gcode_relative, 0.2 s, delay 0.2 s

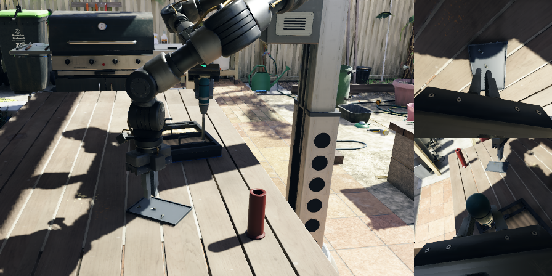R 324 129 217, 3 77 -64, 100 -4 0, 36. L 484 530 58, 0 0 -100, -74 -68 0, 10. Base. Camera 407 1458 543, -7 -94 -34, -100 7 2

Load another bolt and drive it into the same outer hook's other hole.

T1 G91 G1 X0.0 Y0.0 Z0.0 A0.0 B0.0 C0.0 S26.5
